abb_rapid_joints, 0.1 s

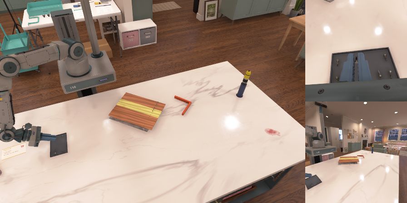R joints 59 72 12 84 -153 -73 -155, 427 -245 60, 8 84 -53, 100 -10 0, 6. Torso joints 601. Base. Camera 1300 31 1047, -66 26 -70, 38 92 -1
MoveAbsJ [59.1,71.6,11.6,83.9,-153.0,-72.6,-155.0], vmax, fine, tool0;
g_MoveTo 6.0;
Set_torso [600.9];
Set_base [0.0,0.0,0.0];

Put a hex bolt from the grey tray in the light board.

MoveAbsJ [58.5,64.5,13.1,98.5,-146.9,-57.7,-155.2], vmax, fine, tool0;
g_MoveTo 0.1;
